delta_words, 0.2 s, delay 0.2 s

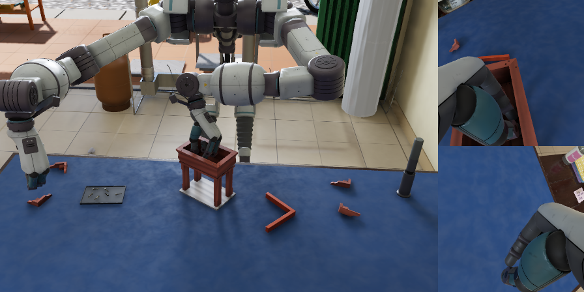R -515 771 1003, -34 89 30, 43 43 -80, 0, tips 21 46 153, 25 71 155, 8 55 93. L -67 883 1263, -29 94 -18, -86 -17 48, 0, tips 21 -46 153, 25 -70 155, 9 -54 93. Base. Camera 1803, 0 55 83, 100 0 0

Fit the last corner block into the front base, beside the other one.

R right 0 open 1t500501500i500500500m500499501 L left 7 up 3 away 6 tipaway 1 tipleft 1t500500500i500500500m500500500 B500500500
